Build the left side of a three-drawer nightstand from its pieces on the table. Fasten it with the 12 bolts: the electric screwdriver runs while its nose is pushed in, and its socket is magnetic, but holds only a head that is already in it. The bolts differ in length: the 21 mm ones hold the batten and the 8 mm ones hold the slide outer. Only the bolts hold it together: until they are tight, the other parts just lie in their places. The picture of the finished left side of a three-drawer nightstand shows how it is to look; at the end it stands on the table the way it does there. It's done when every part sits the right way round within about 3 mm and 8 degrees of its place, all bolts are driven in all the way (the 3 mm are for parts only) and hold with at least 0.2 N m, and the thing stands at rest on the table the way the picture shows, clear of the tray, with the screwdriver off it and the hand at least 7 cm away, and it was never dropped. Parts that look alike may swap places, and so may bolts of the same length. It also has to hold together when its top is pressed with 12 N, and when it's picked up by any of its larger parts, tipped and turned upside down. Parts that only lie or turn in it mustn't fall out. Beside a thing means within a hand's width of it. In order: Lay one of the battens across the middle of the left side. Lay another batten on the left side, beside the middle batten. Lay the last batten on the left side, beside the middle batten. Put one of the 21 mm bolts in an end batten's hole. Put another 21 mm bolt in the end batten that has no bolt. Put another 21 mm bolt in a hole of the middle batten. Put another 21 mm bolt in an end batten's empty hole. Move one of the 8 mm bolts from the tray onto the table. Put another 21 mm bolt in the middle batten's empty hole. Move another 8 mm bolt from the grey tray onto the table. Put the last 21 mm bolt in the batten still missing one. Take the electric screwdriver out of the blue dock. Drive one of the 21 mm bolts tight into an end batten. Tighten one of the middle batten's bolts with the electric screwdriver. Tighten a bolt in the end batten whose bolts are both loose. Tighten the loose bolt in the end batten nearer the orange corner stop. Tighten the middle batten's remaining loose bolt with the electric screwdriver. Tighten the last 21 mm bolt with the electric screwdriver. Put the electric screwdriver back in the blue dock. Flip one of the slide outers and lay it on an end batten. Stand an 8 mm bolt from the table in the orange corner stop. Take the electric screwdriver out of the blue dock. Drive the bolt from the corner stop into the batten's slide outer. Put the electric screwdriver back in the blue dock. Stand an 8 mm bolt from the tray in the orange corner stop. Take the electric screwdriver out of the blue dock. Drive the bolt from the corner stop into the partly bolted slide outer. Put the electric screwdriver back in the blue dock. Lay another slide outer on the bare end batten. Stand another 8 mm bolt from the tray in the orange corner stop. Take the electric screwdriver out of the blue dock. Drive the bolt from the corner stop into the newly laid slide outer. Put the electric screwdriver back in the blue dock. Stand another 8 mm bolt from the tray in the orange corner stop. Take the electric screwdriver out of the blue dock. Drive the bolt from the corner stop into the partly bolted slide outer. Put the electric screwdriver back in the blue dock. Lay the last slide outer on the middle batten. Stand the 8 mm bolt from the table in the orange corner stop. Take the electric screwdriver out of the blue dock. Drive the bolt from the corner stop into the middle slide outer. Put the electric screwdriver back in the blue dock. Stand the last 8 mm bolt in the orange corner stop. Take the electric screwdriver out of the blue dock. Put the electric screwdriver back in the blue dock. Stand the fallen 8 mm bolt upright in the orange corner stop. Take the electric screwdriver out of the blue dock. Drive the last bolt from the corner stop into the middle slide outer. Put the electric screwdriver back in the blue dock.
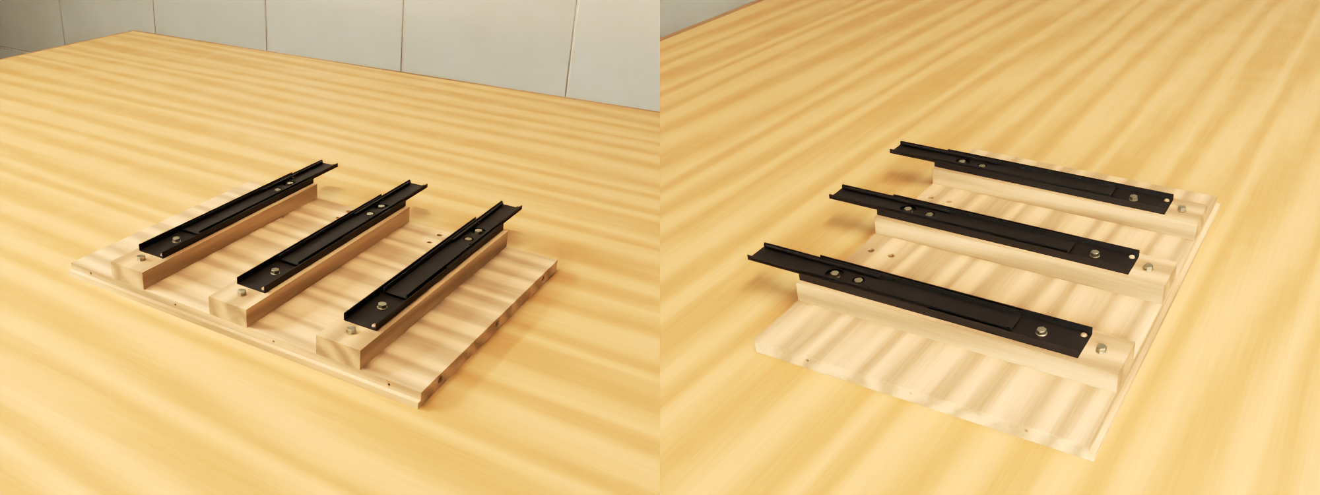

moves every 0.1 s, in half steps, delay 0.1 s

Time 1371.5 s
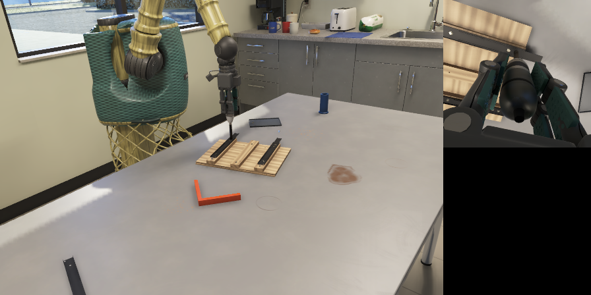C525 R501613584501600502543498590033e454456632

hold
hold
R500504500
R500502500500498500500
R500500498500494500500
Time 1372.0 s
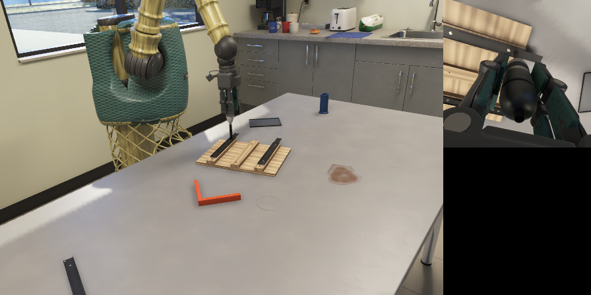C525 R501613584500600502542498591033e454456632

R498500500
R498500500
R500496502
R500492502500498500500
R502488500
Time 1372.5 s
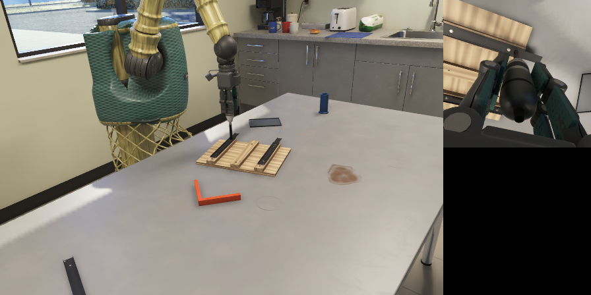C525 R501612584501600502540498592033e453456632

R500484500
hold
hold
hold
hold
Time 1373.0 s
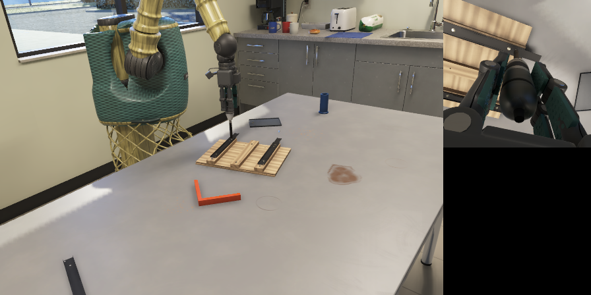C525 R501610584501600502539498592033e451455633

hold
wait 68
R502494502
R502488502500498500500
R505478503500492500500
R511468508500486500500
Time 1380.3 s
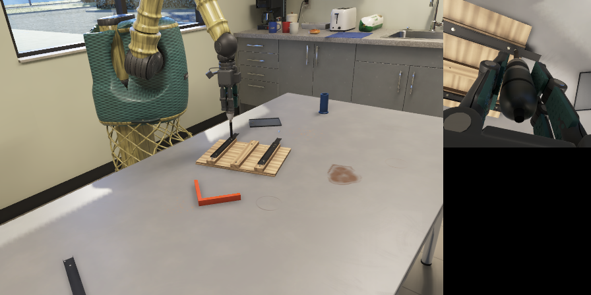C525 R502609584501600502539498592033e451455633

R523462517500478500500
R536458523500468500500
R547456532500460500500
R556452540500454500500
R568454549500450500500
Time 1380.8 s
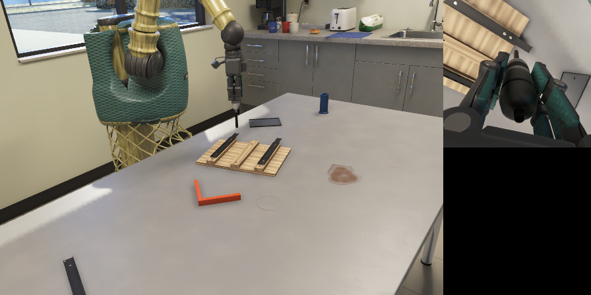C525 R511598590500600502510498599033e444452637

R579464555500448500500
R583474555502446500500e517506490
R582476551502446500500
R582478551502448498500
R583480557502448498500
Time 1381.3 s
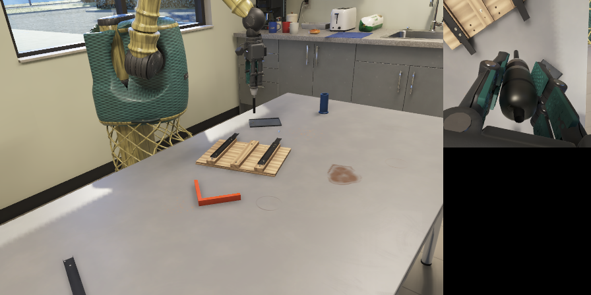C525 R532590605498600501460498592033e449454635

R584484561502450498500
R586486560500450498500
R583486559500450500500
R581488557502450500500
R579490559502450498500
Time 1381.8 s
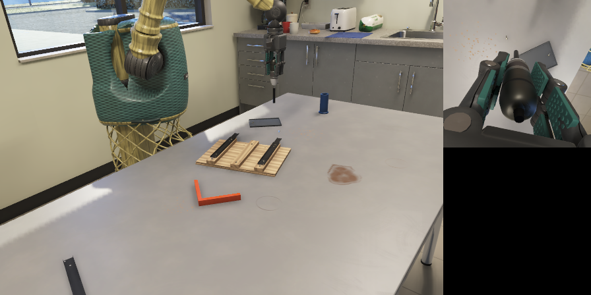C525 R556586621497600501422498562033e461459631

R582494561502450498500
R586496564500450498500e562534497
R592500561500448500500
R591500560500448500500
R587496556502450498500
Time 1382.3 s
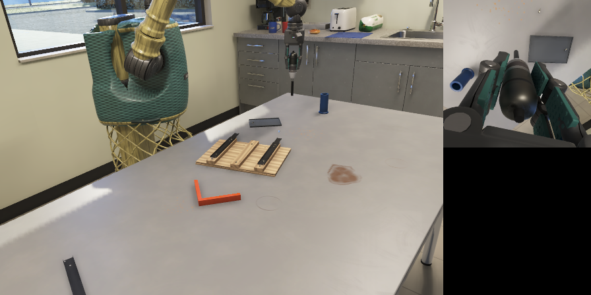C525 R577585636497600500403497522033e475467630

R583494557502448498500
R581498557502446498500
R583504555502444498500
R582508553500444498500e566558513
R576512550500446498500
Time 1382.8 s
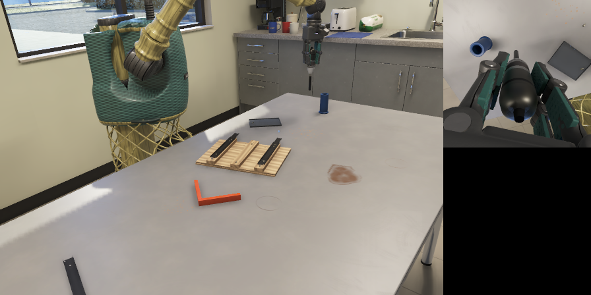C525 R603585653497600499406497466033e497484630

R565516545500450500500
R552516535500456500500
R540514527502464498500
R527510518502474498500
R518506512500482498500
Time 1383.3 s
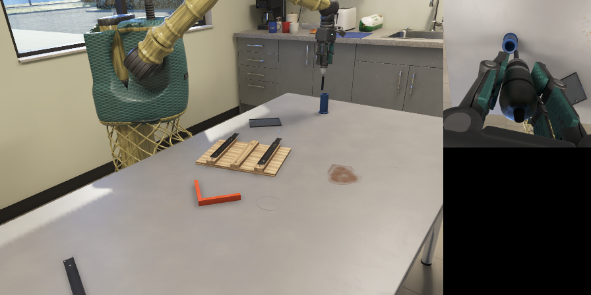C525 R618589663498600499428497431033e509497633

R509502507500488498500
hold
hold
hold
R500498500
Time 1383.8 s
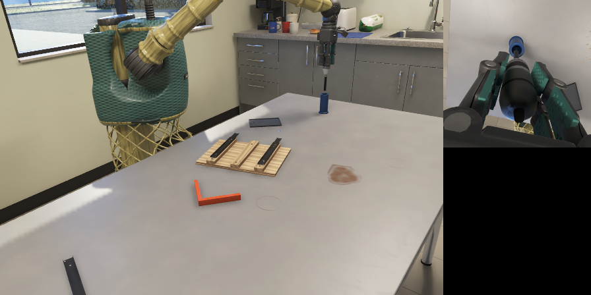C525 R620590664499600498433498426033e509498633

hold
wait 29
R498502500
R498510500
R498522500
R498534500
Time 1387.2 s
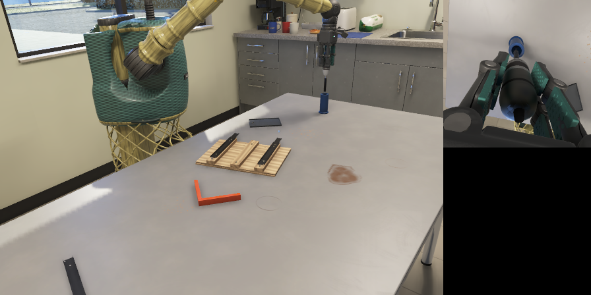C525 R620593664499600498433498426033e510499633

R498548500
R498556500
R498560500
R500556500
R502544500
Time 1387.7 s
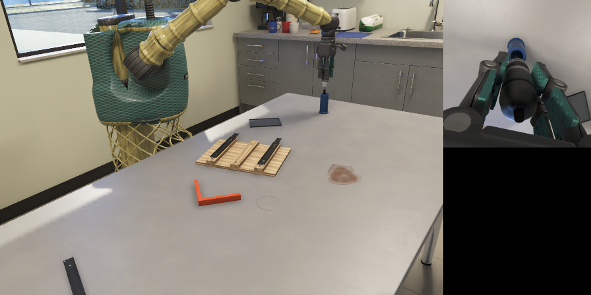C525 R619607664498600498433498426033e513503633

R502526498
R500512498
hold
hold
hold
hold
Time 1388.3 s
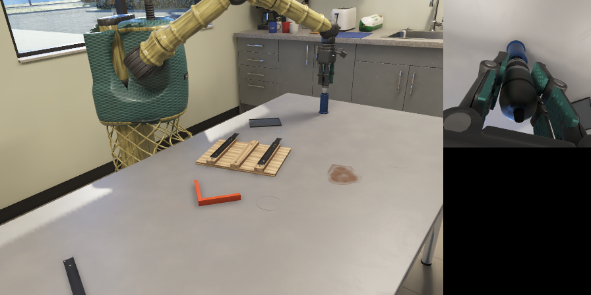C525 R620613664499600498433498426033e515507632

hold
R498498502
R498502502
R498504500
R498508500
R498508500
R500508500
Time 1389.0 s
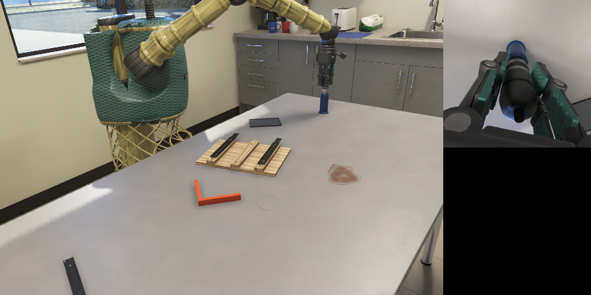C525 R620615664499600498433498426033e515507632

R500508500
R500508500
R500506500
R500504500
hold
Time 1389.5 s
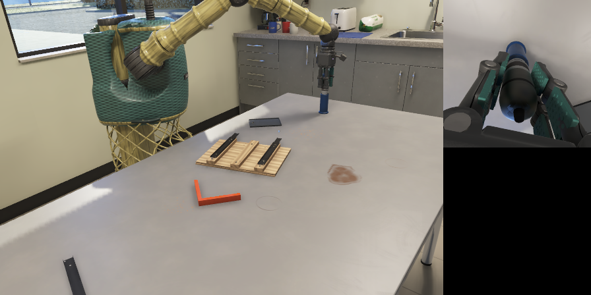C525 R620617664499600498433498426033e516508632

R500498500
hold
hold
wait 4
R500498500500500500517
R498500500
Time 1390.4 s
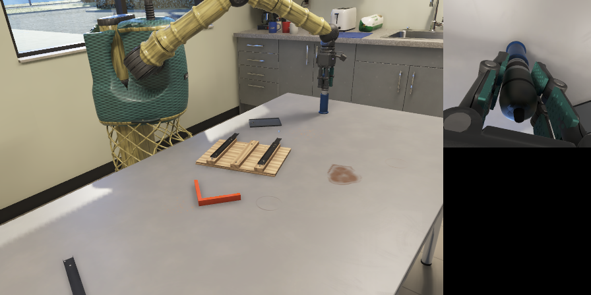C525 R620617664499600499433498426034e516508632

hold
hold
R500500502
R500496502
R500490502
R500476502
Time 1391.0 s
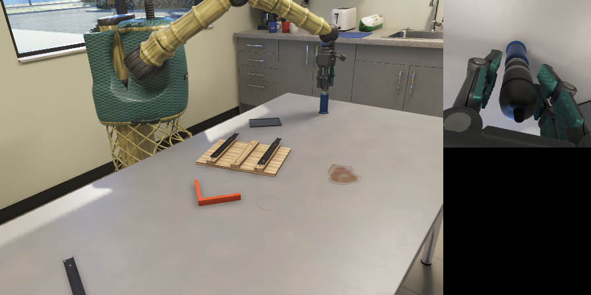C525 R620616664499600499433498426050e516508632

R498462502500500500507
R498446500
R500432500500500500512
R500428498
R500432498
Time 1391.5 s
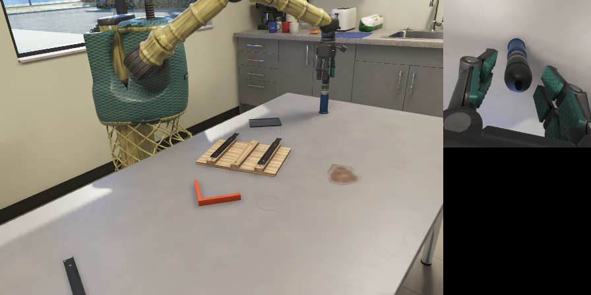C525 R620605664499600499433498426063e513503632

R498448498
R500464500
R500480502
R500492502
hold
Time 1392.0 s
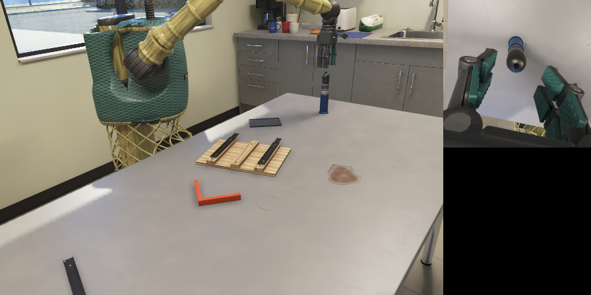C525 R620592664499600499433498426062e510499633

hold
hold
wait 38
R500496500
R500492500
R500486502
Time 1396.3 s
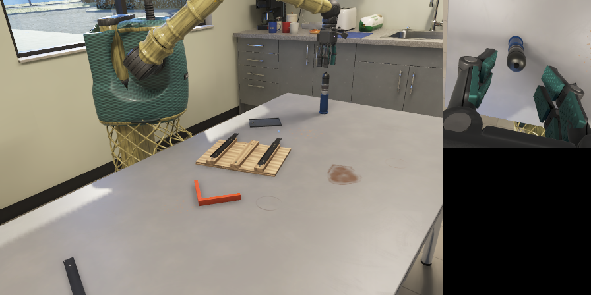C525 R620591664499600499433498426062e510499633

R500480502
R500476502
R500476500
R500480500
R500484500
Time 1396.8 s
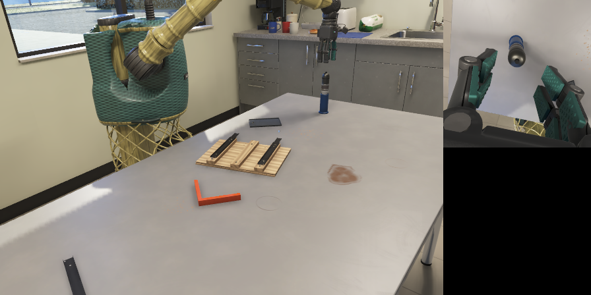C525 R620586664499600499433498426062e508497633

hold
hold
hold
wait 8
B500500501
R499500506 B500500506
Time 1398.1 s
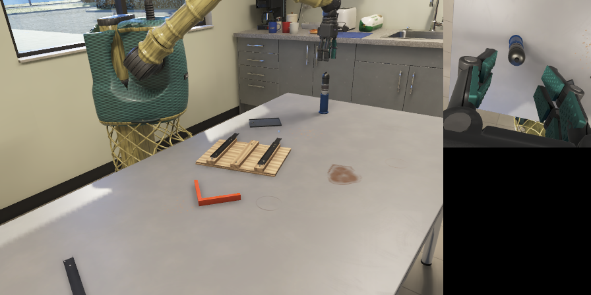C525 R620585664499600499433498426062e508497633

R503500524500498500500 B500500515
R509500545498494500500 B500500525
R511500561498492500500 B500500535
R507500566500492500500 B500500544
R503500564500492500500 B500500552
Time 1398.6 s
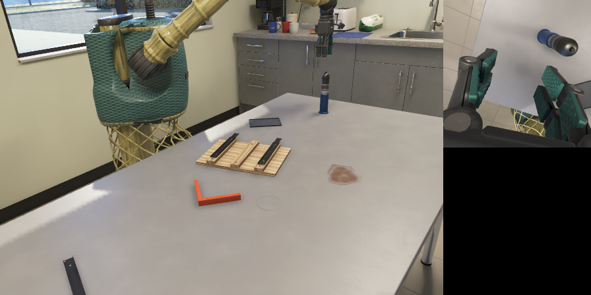C525 R624585700499600498445498416062e518499653

R501500563500492498500 B500500560
R498500557500492498500 B500500566
R493498551500494500500 B500500572
R492498542500496500500 B500500575
R490500532500496500500 B500500577
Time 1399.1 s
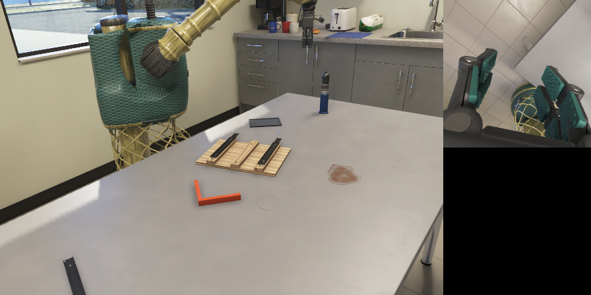C525 R615585771499600498475498403062e528503694

R493500521500496500500 B500500579
R494500515 B500500579
R497500507 B500500577
R501498496 B500500574
R506498487 B500500571
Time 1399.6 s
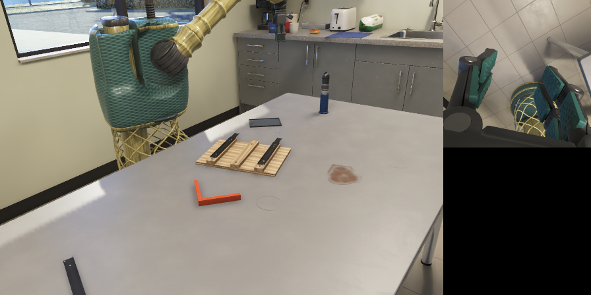C525 R585585834500600497506497400062e526504733

R511500480502502500500 B500500565
R517500475502504500500 B500500558
R526498468500506500500 B500500551
R533498463500506500500 B500500542
R536500458500508500500 B500500533
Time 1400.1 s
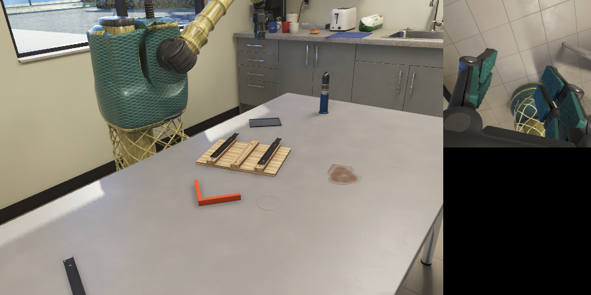C525 R561585864501600498523498403062e521501754

R540498454500508500500 B500500524
R544498453500508500500 B500500514
R545498451500508500500 B499500505
R542500454500508500500 B493500500
R531498463500506500500 B485500499
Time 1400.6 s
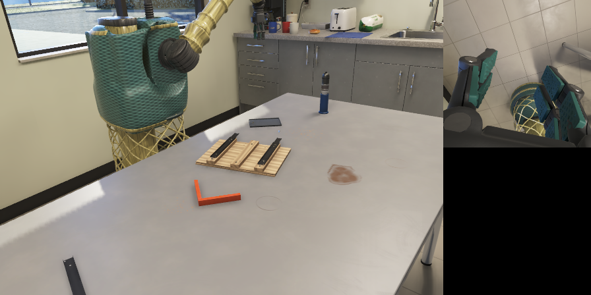C525 R565585858501600498520498402062e523497750

R515494478500504500500 B476500499
B467500499
R498498498 B459500500
B452500500
B445500500
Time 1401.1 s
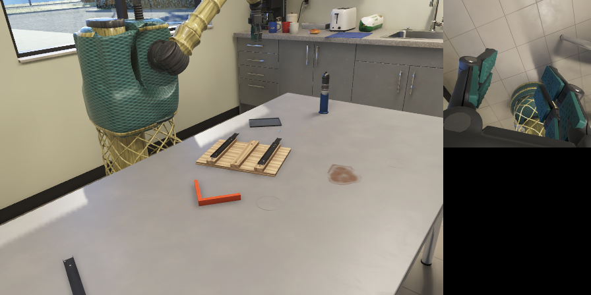C525 R552585843500600498519497402062e510497735

B440500501
R496498501 B436500501
B433500500
R500498498 B431500500
B431500501
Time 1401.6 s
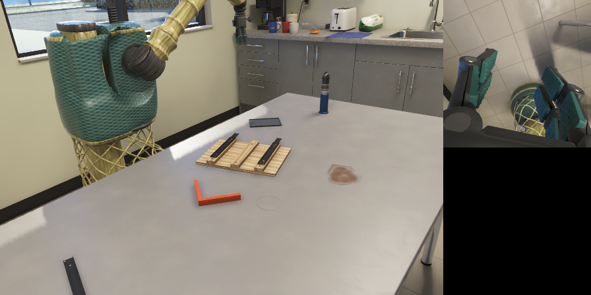C525 R525585820501600498519498402062e482497713

R498500502 B433500501
B435500501
R500500500 B438500500
B442500500
B448500500
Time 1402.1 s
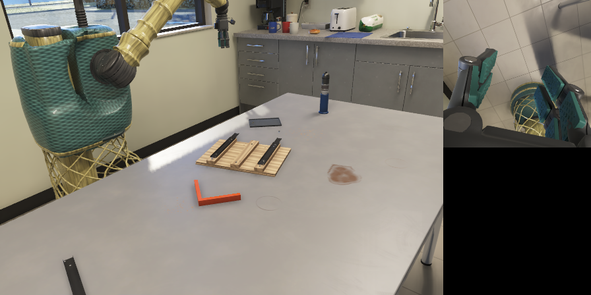C525 R498584798501600498519498402062e456497690

B455500501
B462500501
B471500500
B479500500
B488500500
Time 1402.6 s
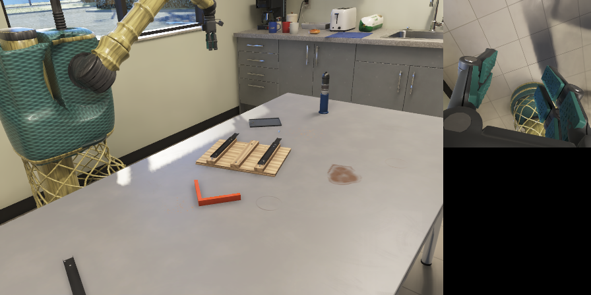C525 R483584786501600498519498402062e441497678

B497500498
R509502493 B500500491
R523502476500504500500 B500500481
R532496457502508500500 B501500471
R539496448502508500500 B501500461
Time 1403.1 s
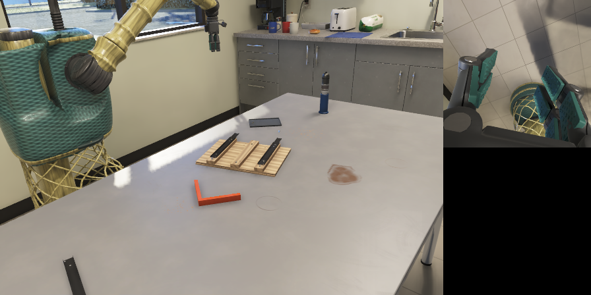C525 R491585775501600498513498401062e442496672

R541502446500508502500 B501500452
R534500445500508500500 B501500443
R528498445500508500500 B500500436
R523496450500508500500 B500500431
R518500457500506500500 B500500426
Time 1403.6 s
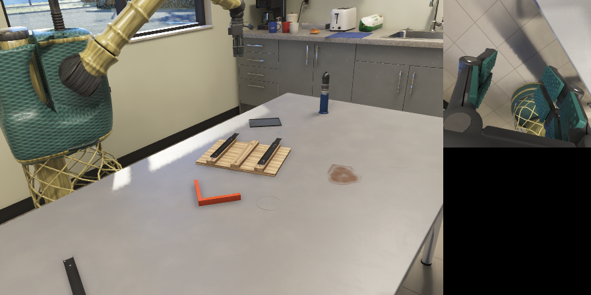C525 R523585720500600498484498401062e450493636

R511500466500504500500 B500500423
R506498473 B500500422
R502496484498502500500 B500500422
R499498494 B500500423
R498500502 B500500425
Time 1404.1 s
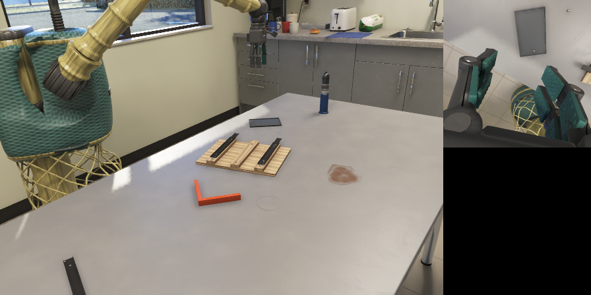C525 R539585641499600498451498413062e440491585

R497500510 B500500430
R499500522500498498500 B500500435
R503500534500496498500 B500500442
R506500542500494500500 B500500449
R507498549500492500500 B500500459
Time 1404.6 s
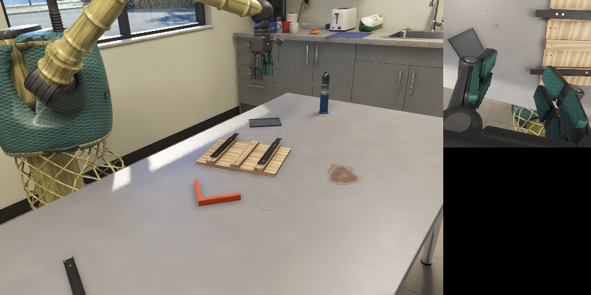C525 R535585595499600499434498425062e426492560

R511500559500492500500 B500500469
R512500567498492500500 B500500479
R514500569498492500500 B500500489
R514500569500492500500
R510500557500492500500
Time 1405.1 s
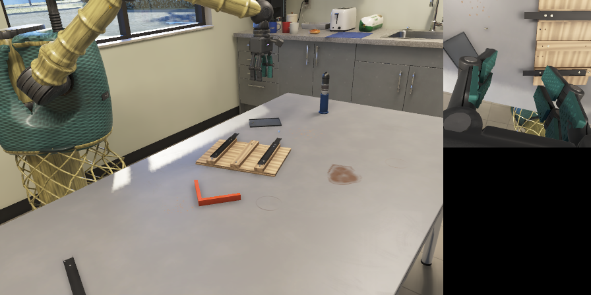C525 R536584597499600498434498425062e425495563

R506500540
R503500524500498500500
hold
hold
hold
